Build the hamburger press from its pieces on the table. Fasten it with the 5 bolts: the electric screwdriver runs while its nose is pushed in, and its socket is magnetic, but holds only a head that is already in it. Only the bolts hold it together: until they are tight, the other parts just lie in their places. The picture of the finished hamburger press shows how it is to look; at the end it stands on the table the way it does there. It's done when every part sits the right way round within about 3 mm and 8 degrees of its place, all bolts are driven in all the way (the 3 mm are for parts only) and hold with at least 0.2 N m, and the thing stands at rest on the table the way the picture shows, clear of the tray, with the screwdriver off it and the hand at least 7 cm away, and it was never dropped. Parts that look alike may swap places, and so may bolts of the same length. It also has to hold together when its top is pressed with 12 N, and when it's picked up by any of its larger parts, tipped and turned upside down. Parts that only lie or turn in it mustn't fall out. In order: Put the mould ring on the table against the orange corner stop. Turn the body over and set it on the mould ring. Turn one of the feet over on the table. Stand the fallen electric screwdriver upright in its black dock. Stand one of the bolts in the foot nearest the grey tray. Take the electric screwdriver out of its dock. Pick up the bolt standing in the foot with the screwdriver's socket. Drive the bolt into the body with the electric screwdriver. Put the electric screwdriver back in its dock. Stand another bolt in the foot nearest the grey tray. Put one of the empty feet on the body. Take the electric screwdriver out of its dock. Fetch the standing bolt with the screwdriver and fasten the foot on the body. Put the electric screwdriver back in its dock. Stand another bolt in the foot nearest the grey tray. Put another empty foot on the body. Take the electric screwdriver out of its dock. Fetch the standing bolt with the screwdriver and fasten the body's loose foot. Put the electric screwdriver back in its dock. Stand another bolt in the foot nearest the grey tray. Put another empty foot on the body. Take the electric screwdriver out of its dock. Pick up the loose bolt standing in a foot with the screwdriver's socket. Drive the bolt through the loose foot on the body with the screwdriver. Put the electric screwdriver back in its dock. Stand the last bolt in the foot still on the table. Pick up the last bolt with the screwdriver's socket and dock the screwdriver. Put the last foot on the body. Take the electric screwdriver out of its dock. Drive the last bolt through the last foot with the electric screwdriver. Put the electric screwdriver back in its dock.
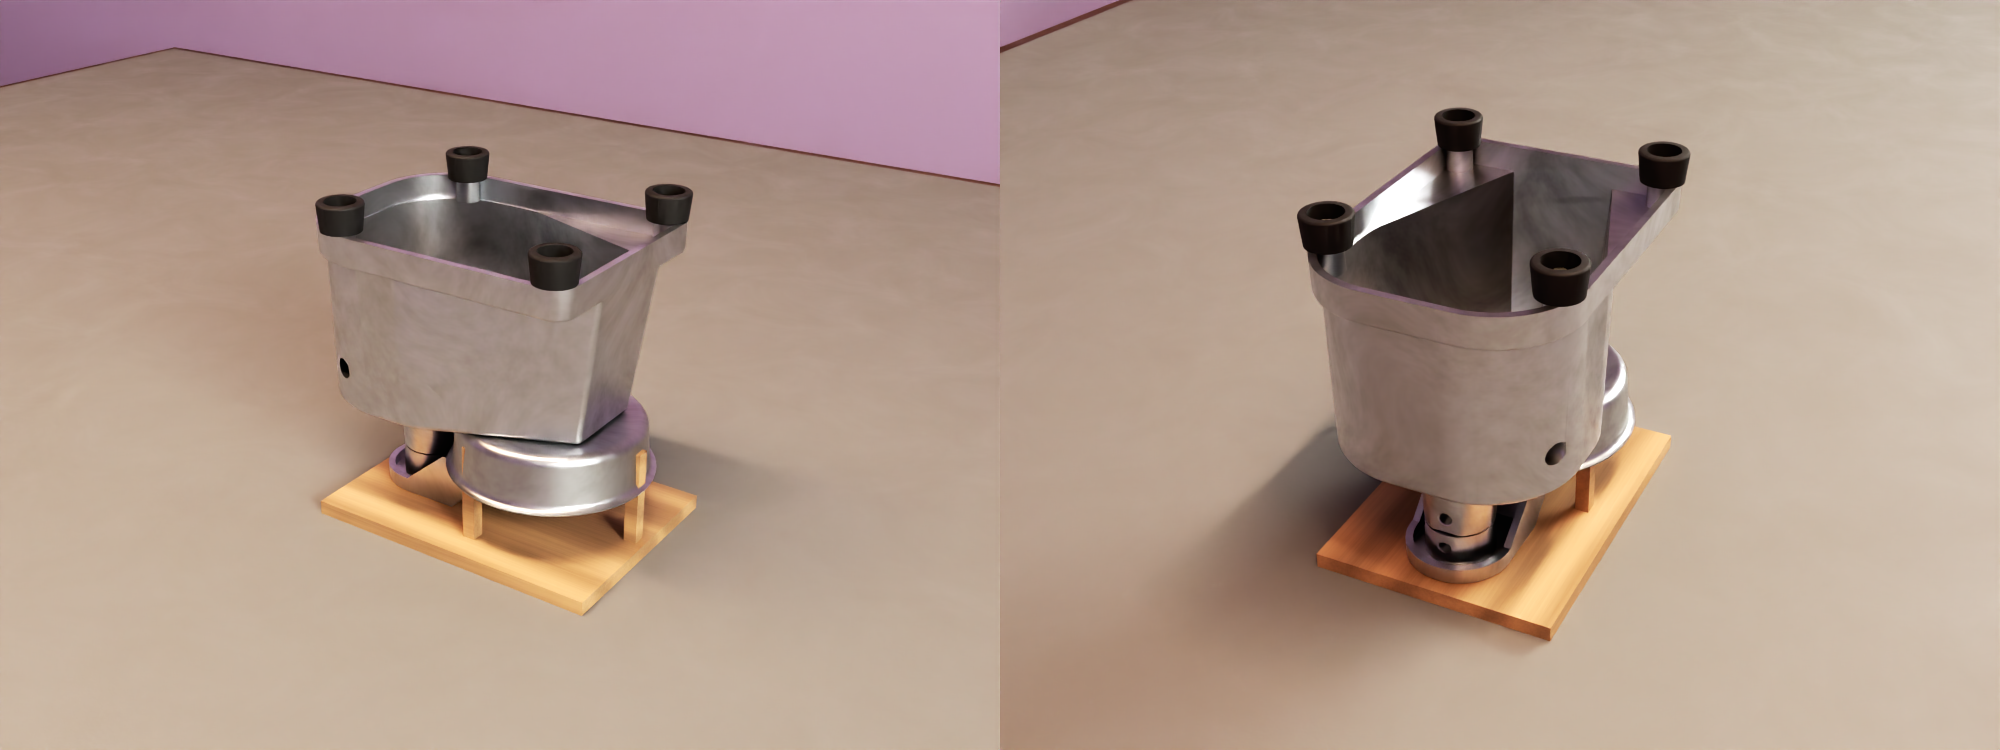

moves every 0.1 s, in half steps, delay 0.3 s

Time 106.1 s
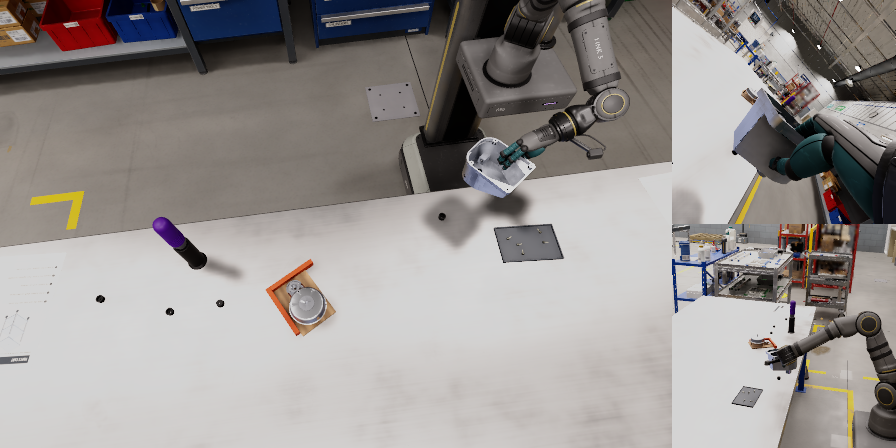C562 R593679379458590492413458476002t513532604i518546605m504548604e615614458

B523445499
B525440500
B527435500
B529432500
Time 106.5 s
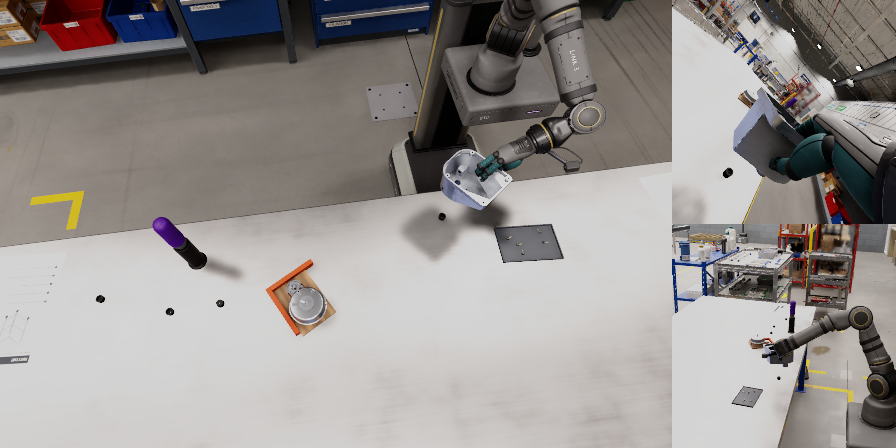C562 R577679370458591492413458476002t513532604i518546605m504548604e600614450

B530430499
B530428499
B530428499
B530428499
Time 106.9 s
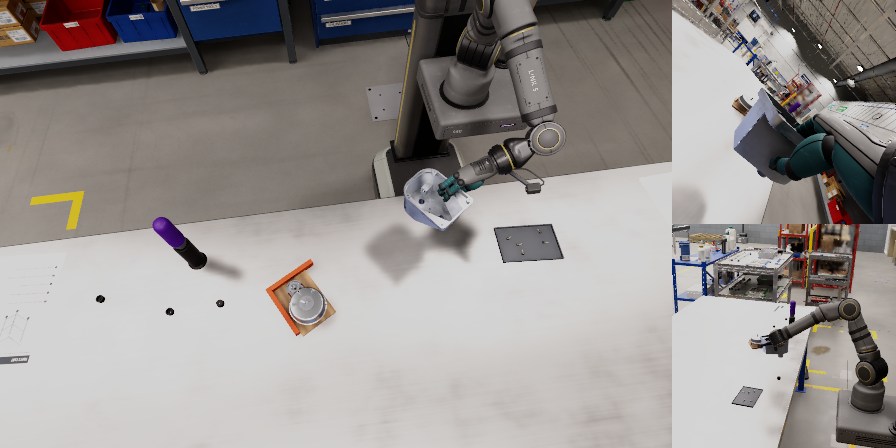C562 R554679357458591492413458476002t513532604i518546605m504548604e576614437

B529430499
B528432500
B527436500
B526440500
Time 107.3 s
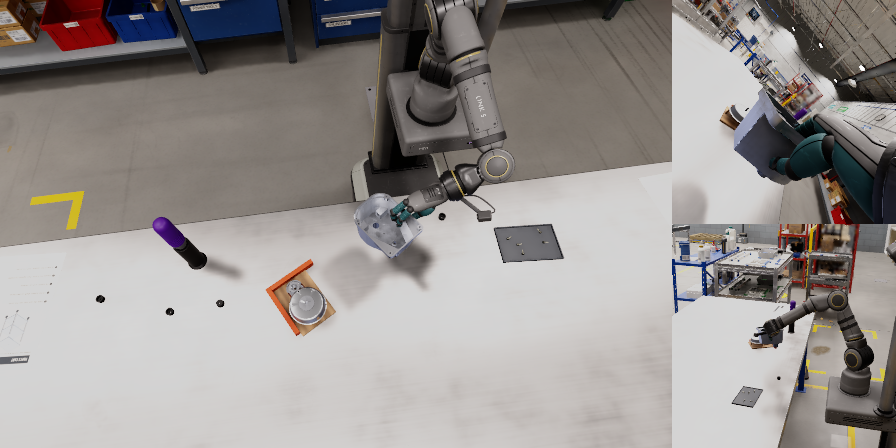C562 R526679342458591492413458476002t513532604i518546605m504548604e549614421

B523445499
B520451499
B518458499
B515465500
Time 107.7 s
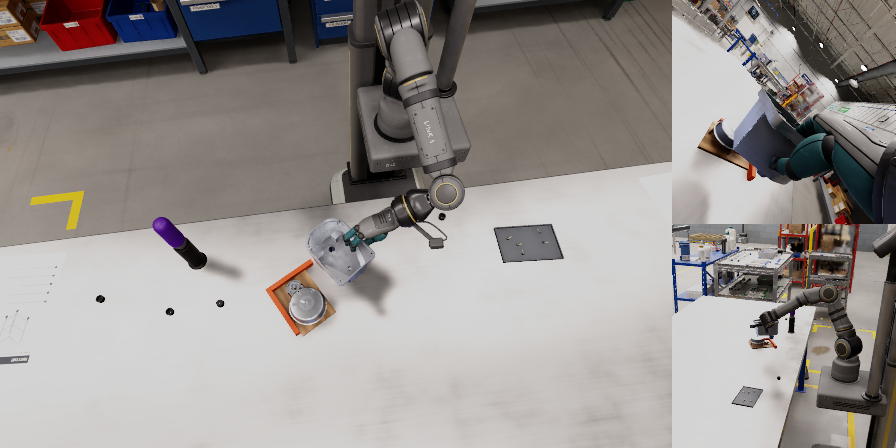C562 R502679328458591493412458476002t514532604i518546605m504548604e525614408

B512472500
B508480500
B505489500
Rt502512496
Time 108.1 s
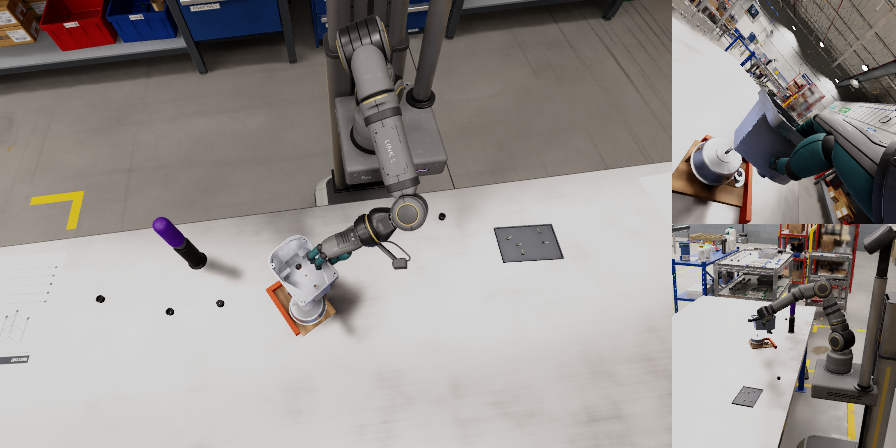C562 R485679319458591493412458477002t514532604i518546605m504548604e508614399

hold
hold
hold
hold
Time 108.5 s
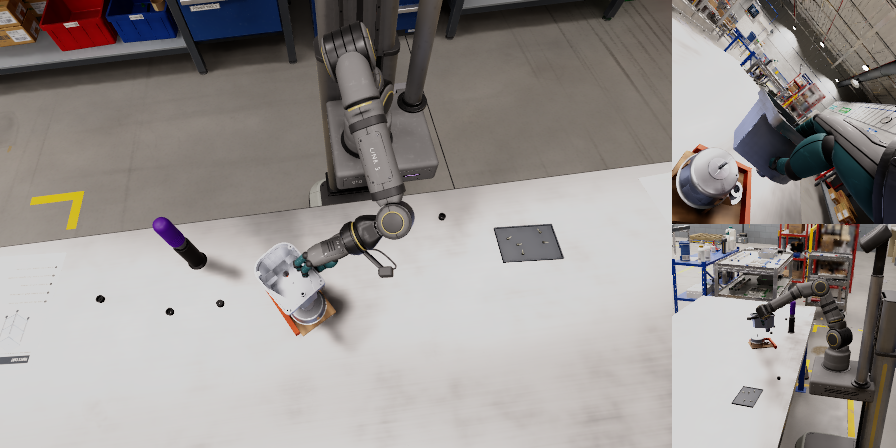C562 R480679316458591493412458477002t514532604i518546605m504548604e503614396

hold
hold
hold
hold
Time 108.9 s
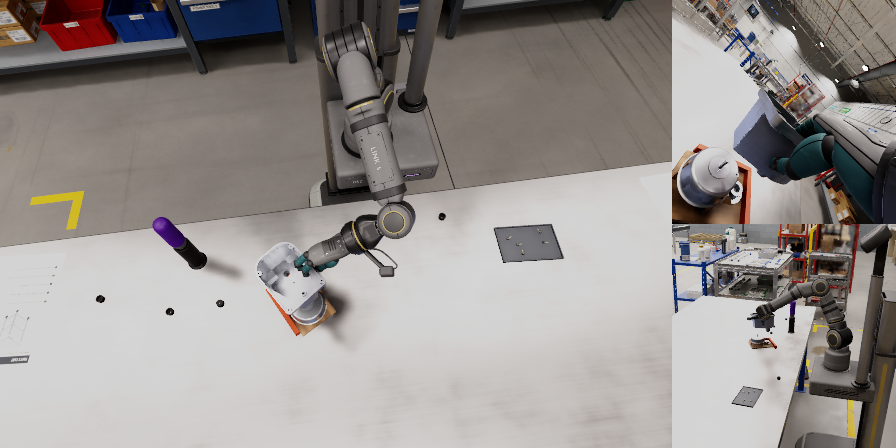C562 R480679316458591493412458477002t513532604i518546605m504548604e503614396

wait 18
R500494500
R502486499
R504486498
R507506496
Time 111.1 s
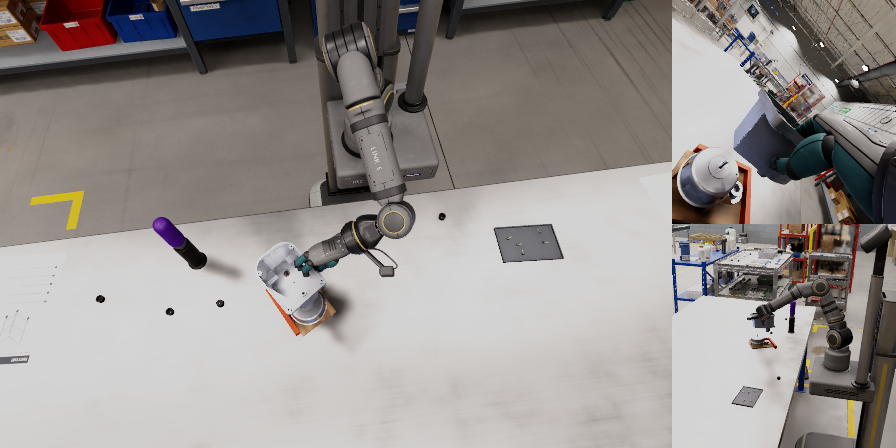C562 R480679316458591493412458477002t513532604i518546605m504548604e503614396

R507528496501498502500
R505540497
R502534499
R500520500500500500500
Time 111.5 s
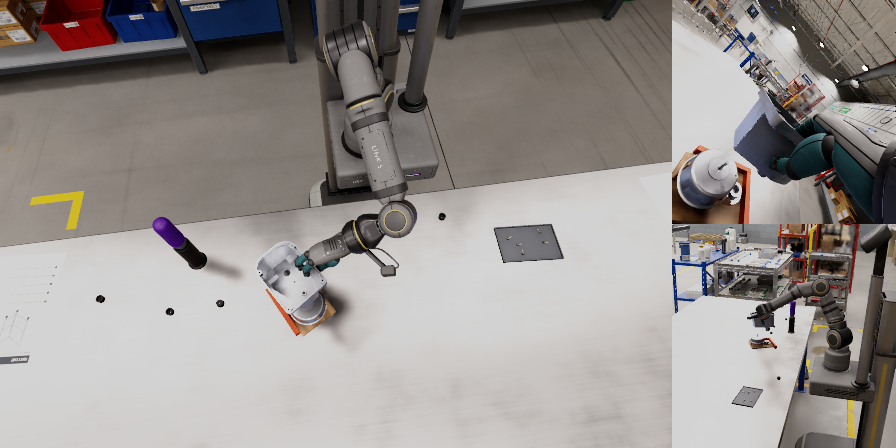C562 R481679316458591492412458477002t513532604i518546605m504548604e503613396

hold
hold
hold
hold
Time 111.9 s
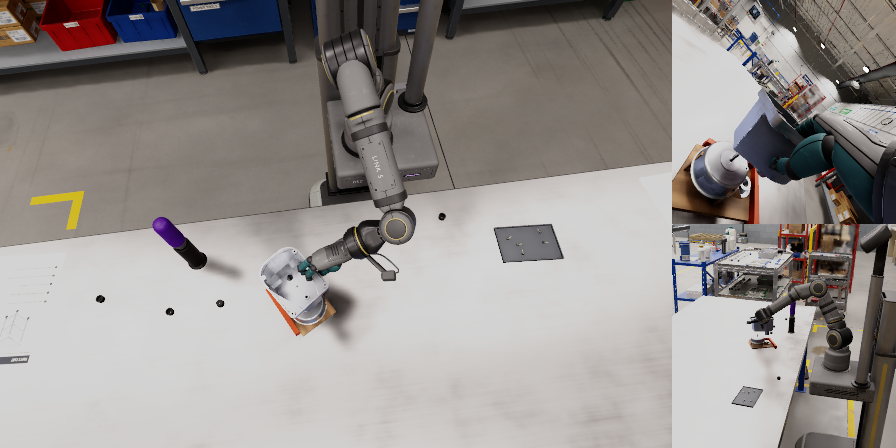C562 R481684315458591493413458476002t513532604i518546605m504548604e503615393

hold
hold
hold
hold
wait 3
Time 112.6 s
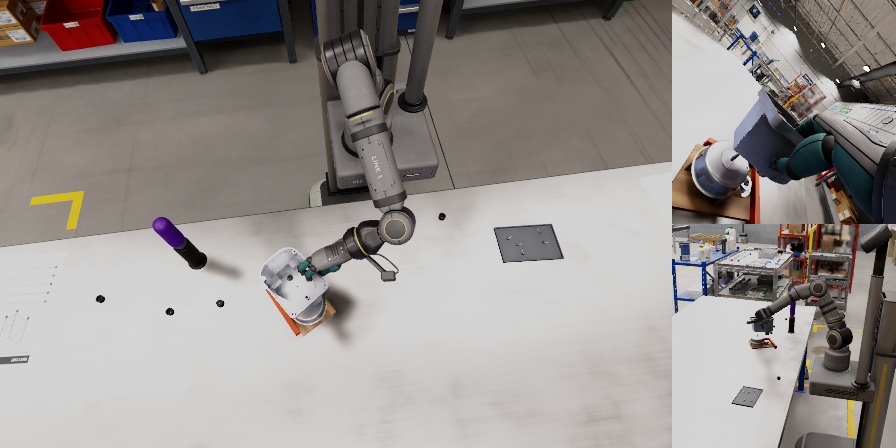C562 R481684315458591493413458476002t513532604i518546605m504548604e502615393

hold
hold
Rt502512496
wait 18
Rt501512496
hold
hold
hold
hold
Rt502512496
hold
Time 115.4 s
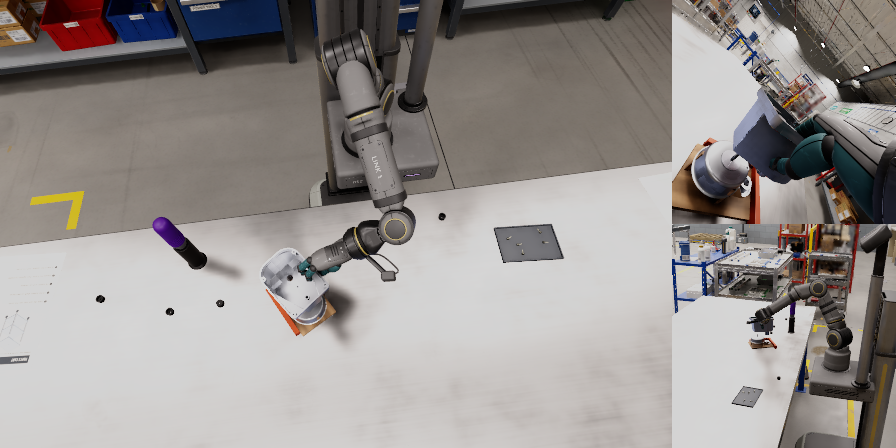C562 R481684315458591493413458476002t513532604i518546605m504548604e502615393

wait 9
R500498500499502503500
R503504501496504505500
R503512501493508508500t503512495
R504520503490512510500
R501522502491514512500
R501522502493512508500
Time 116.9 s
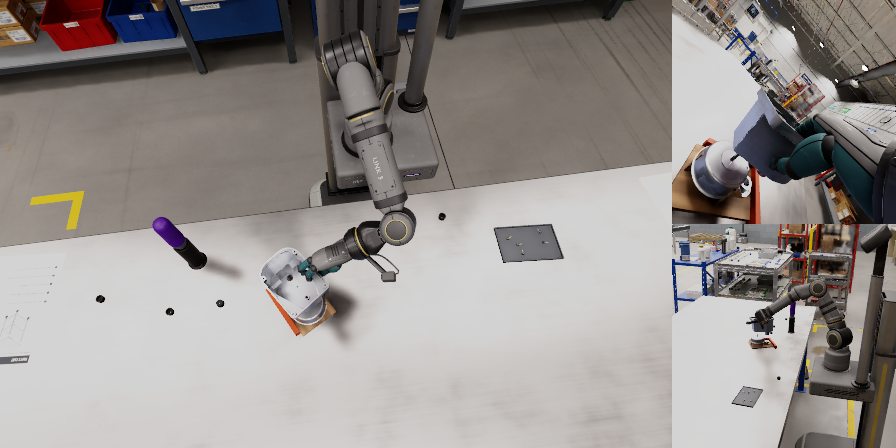C562 R481685315457590492413457477002t513532604i518546605m504548604e502616392

R500516500
hold
Rt502512496
hold
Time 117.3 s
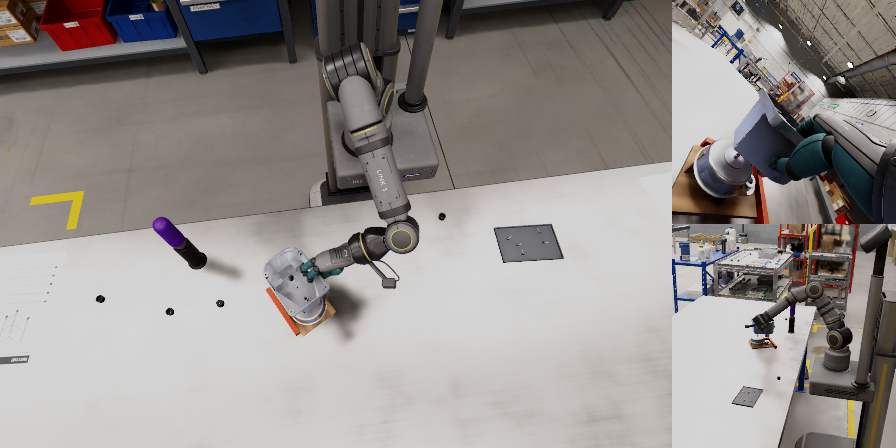C562 R481688316453588491414452485002t513532604i518546605m504548604e503618388

hold
hold
hold
hold
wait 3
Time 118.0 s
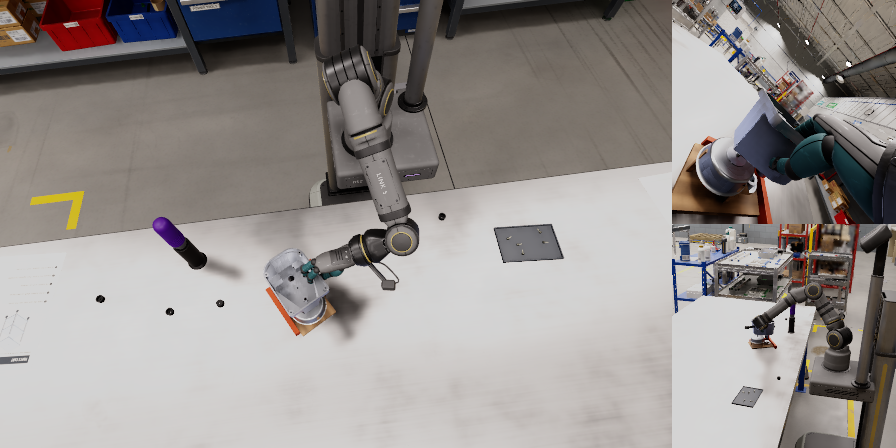C562 R481689316452587491414452486002t513532604i518546605m504548604e503619387

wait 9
Rt501512496
hold
hold
hold
hold
Rt502512496
hold
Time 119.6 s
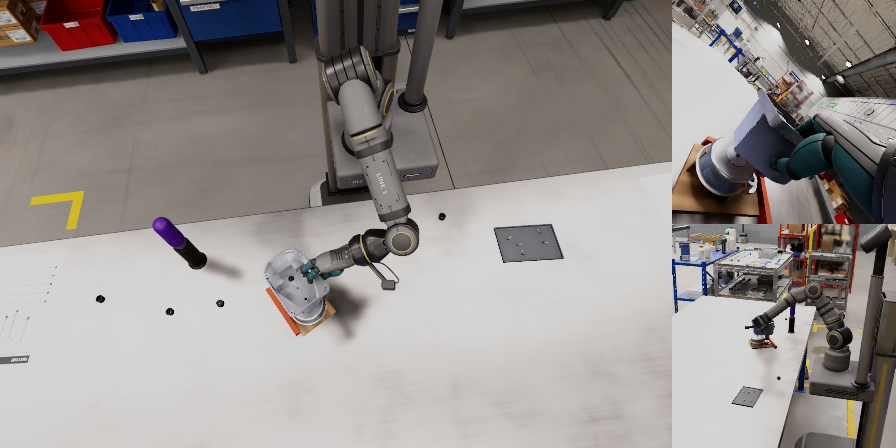C562 R481689316452588491414452486002t513532604i518546605m504548604e503619387

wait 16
Rm500497499
hold
hold
R500500500
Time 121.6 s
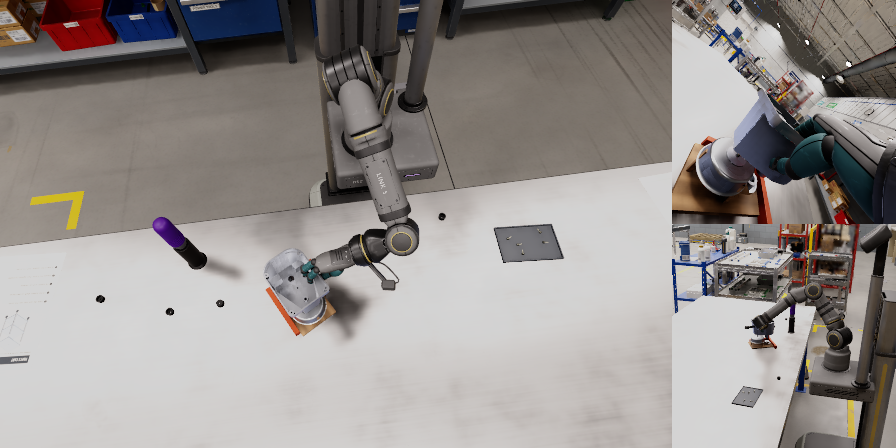C562 R481689316452588491414452486002t513532604i518546605m504548604e503619387

R499502503
R499504503
hold
R500502500
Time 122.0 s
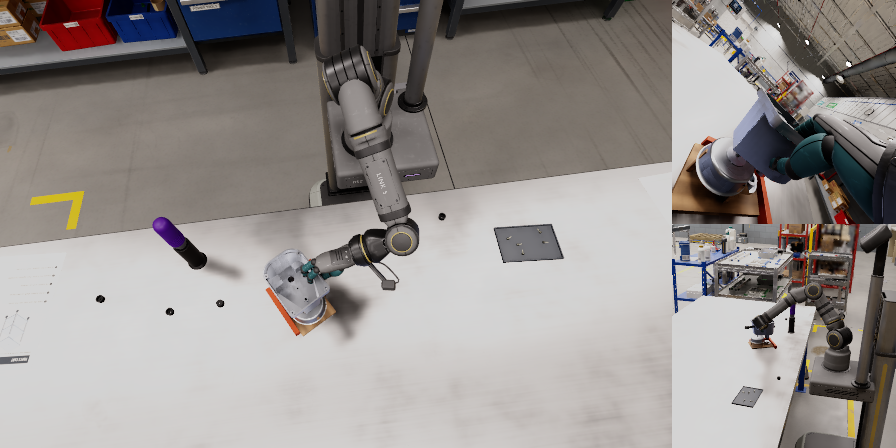C562 R481689316452588491414452486002t513532604i518546605m504548605e503619387

R501500497
Rm500497498
R500498500
R500498504
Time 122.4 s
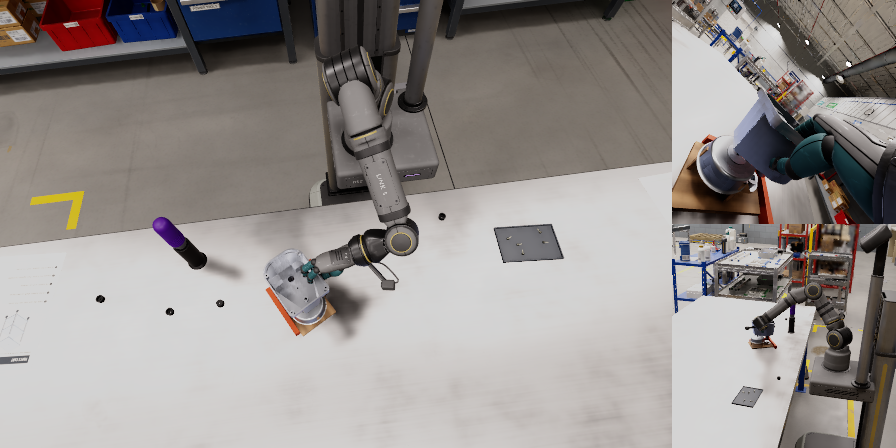C562 R481690316452587491414452486002t513532604i518546605m504548605e503619387

R498500505
Rt503512495
R500500500
R501500497
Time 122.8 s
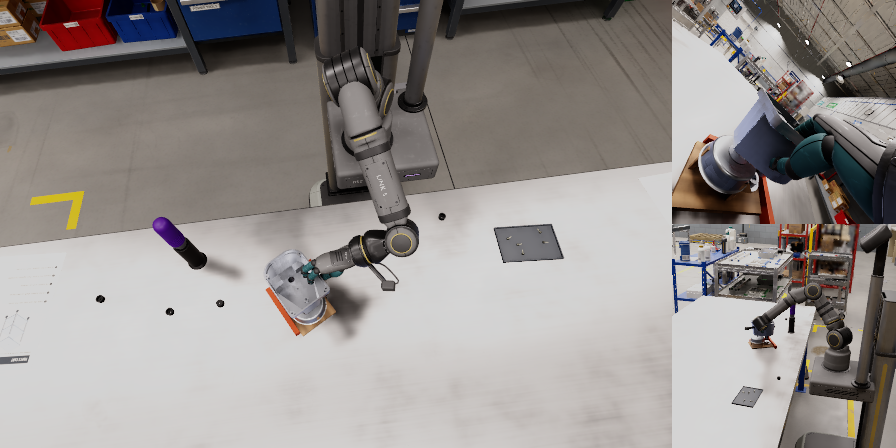C562 R481690316452587491414452486002t513532604i518546605m504548604e503620387

R502500495i500494498
R500500496t502511496
R499500498
R499500503
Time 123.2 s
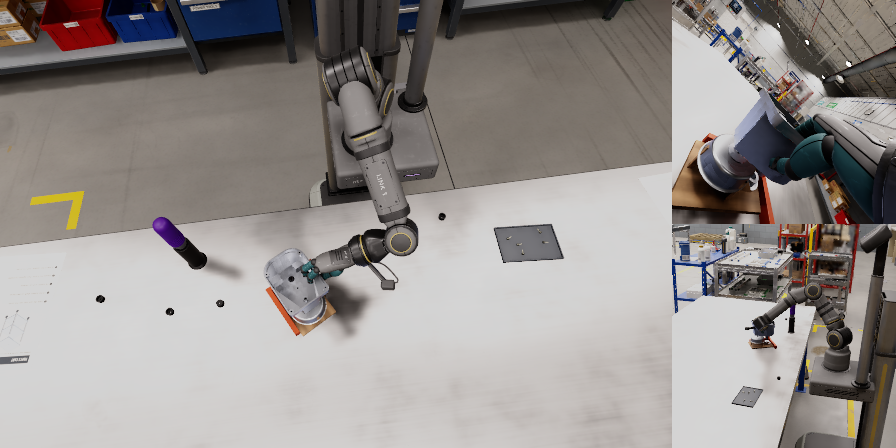C562 R481691316452587491414452486002t514532604i518546605m504548604e503620387

R498500505i499494498
Rt501511496
R498498501
R499498498
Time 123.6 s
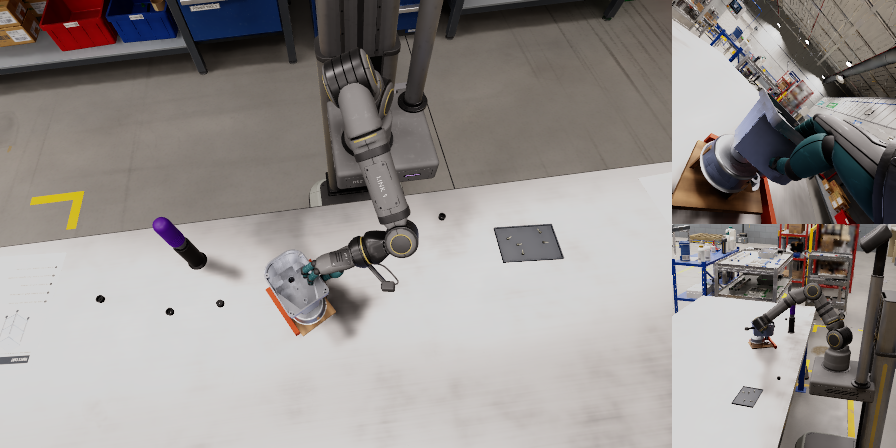C562 R481691316452588491414452486002t514532604i518546605m504548604e503620386

hold
hold
hold
hold
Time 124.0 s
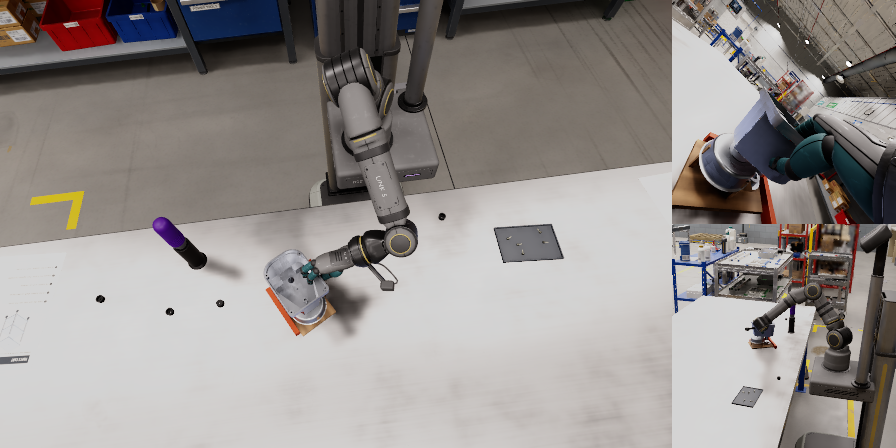C562 R481692316452587491414452486002t514532604i518546605m504548604e503620386

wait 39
Ri499494497
hold
hold
hold
Ri500493498
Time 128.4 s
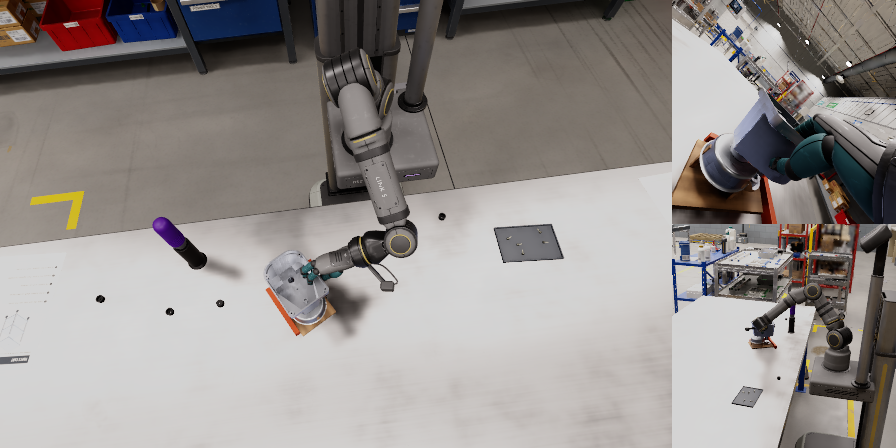C562 R481692316452588491414452486002t513532604i518546605m504548604e503620386

hold
hold
Rt501511496
hold
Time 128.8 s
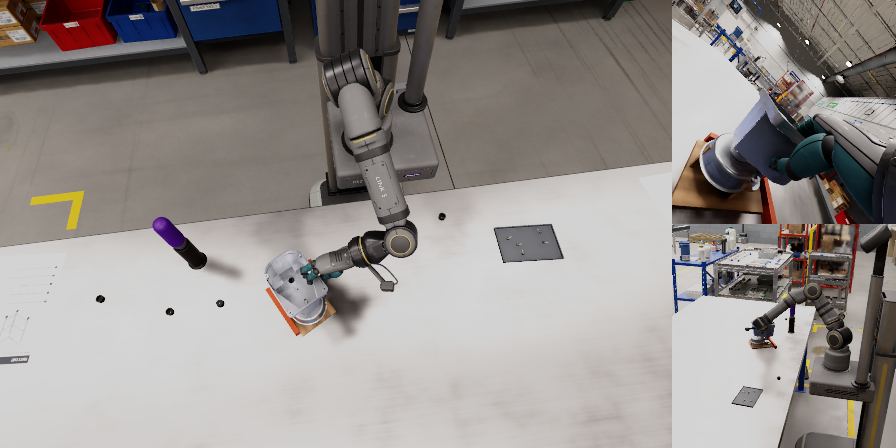C562 R481692316452588491414452486002t513532604i518546605m504548604e503620386

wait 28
R500500500
R500502500
R500508500
R501510502
R501512502501500502500
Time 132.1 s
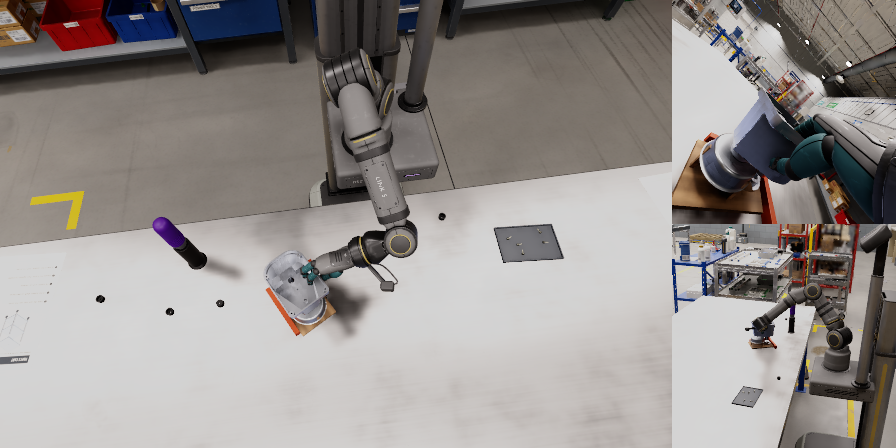C562 R481692316452588491414452486002t513532604i518546605m504548604e503620386

R501512502
R500510500
R500508500
R500504500
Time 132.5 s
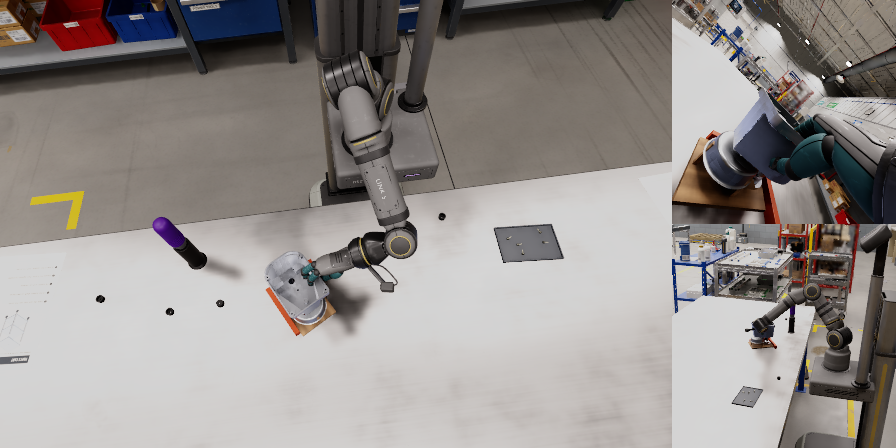C562 R481693316452587491414452486002t513532604i518546605m504548604e502621385

hold
hold
hold
hold
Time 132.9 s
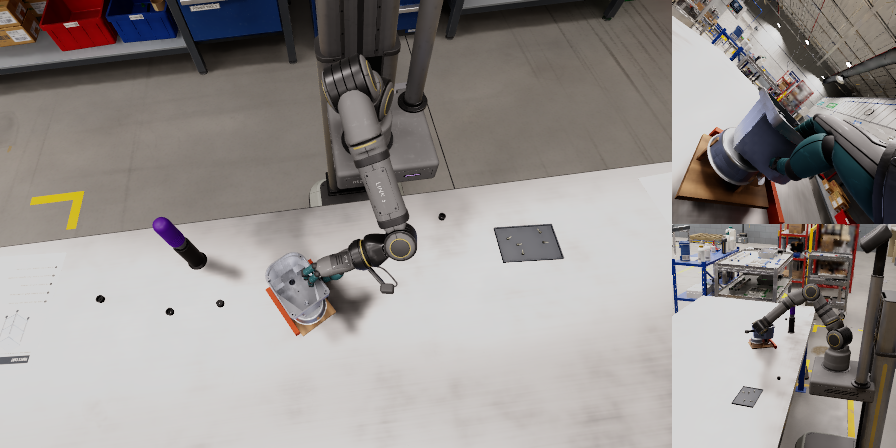C562 R481695316452587492414451486002t513532604i518546605m504548604e502622384

hold
hold
hold
hold
hold
hold
hold
hold
hold
hold
hold
hold
hold
hold
hold
Rt501510496
hold
hold
Rt501510497
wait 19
R500500500t501509497i499494498
Rt500504499i500497499m500499499
Rt500499500i500501500m500501500
Rt500499500m500501500
Rt500498500i500502500m500502500
Rt500498500i500502500m500502500
Rt500496500i500504500m500504500
Rt500490500i500510500m500510500
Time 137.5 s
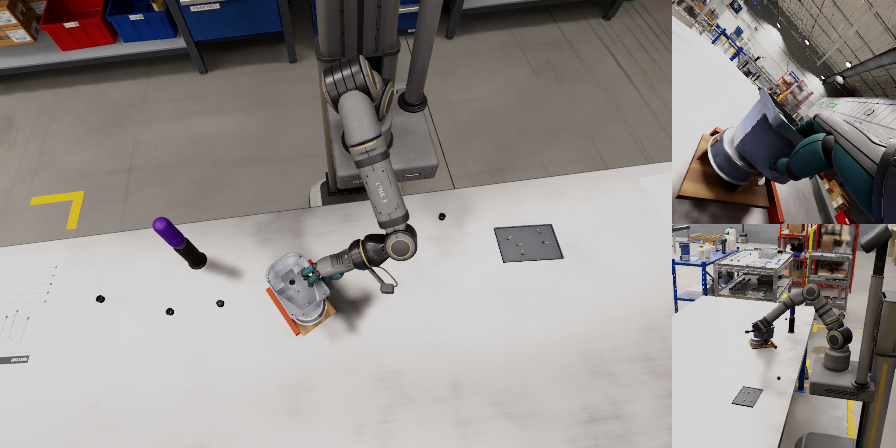C562 R481695316452587492414451486006t513531604i518548605m504550605e502622384

Rt500486500i500514500m500513501
Rm500510501
Ri499507500
hold
hold
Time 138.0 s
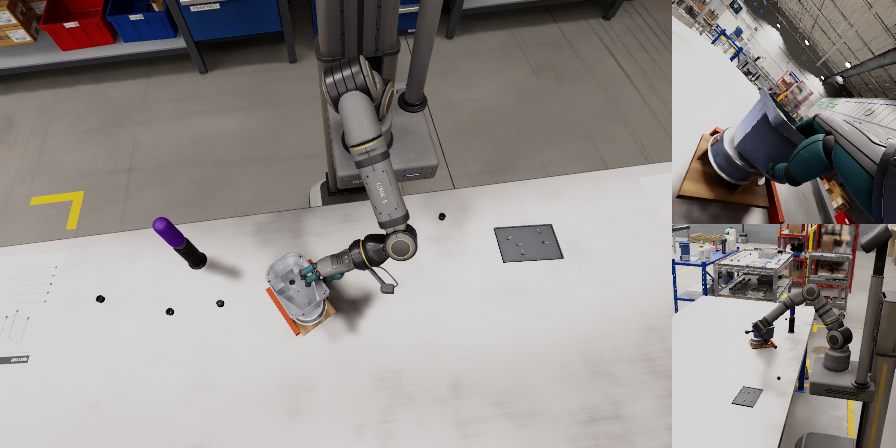C562 R481695316452587492414451486023t513522604i519557605m504559605e502622384

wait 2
R499492498
R499480498
R497464499e497488515
R498450501
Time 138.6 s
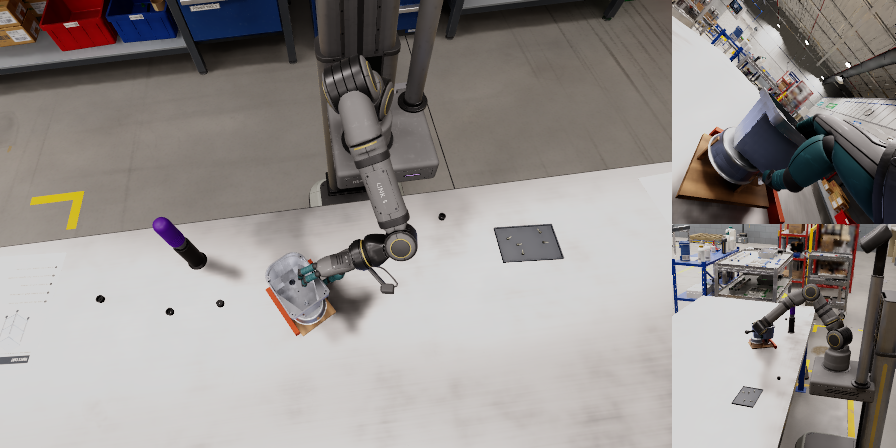C562 R481695316452587492414451486036t513515604i518564605m504564605e502622384

R498442501
R500438500
R500440500
R500444500
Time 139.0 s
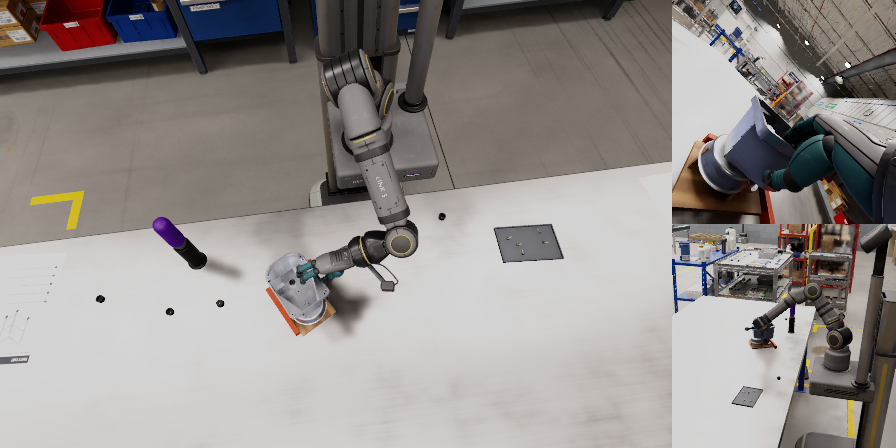C562 R481690316452587492414451486036t513515604i518564605m504564605e502620386

R500452500
R500462500
R500474500
hold
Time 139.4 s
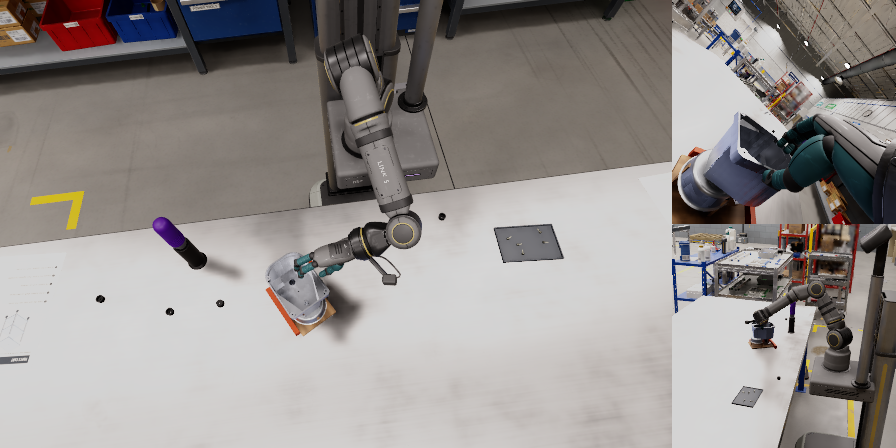C562 R481681316452587492414451486036t513515604i518564605m504564605e504617391

hold
hold
hold
hold
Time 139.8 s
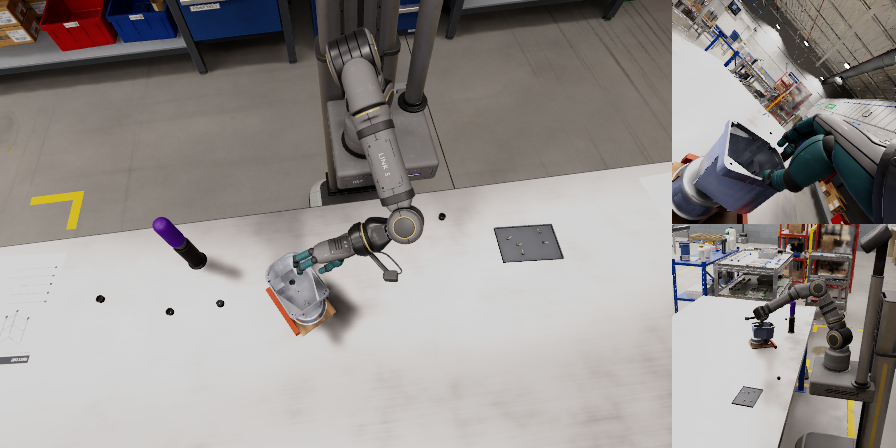C562 R481677316452587492414451486036t513515604i518564605m504564605e504615393

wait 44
Rt500499500i500501500
Rt499495501i499506501m500493496
Rt500487501i498515501m500481485
Rt500479500i496521499m501474469
Rt500479498i496519497m502481464
Rm501491476
Rm500499488
Rm500500494
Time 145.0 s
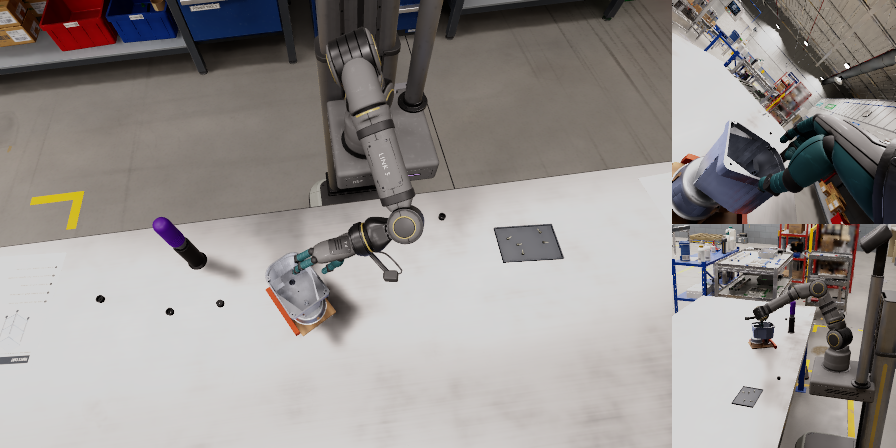C562 R481676316452587492414451486045t513504606i516577606m504545590e504615393

hold
hold
hold
hold
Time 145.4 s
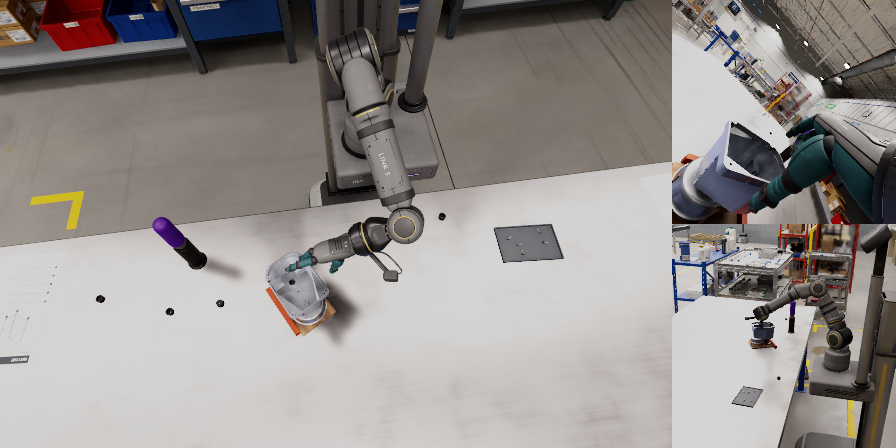C562 R481676316452587492414451486060t512490603i513589604m505537565e504615393

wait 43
R504488500502498499500
R513472500504492498500t500502501i500499501
R524462498510482497500t500511501i500488502
R538464498514472497500t500516501i500482502
R546474498519464497500t501511501i500486501
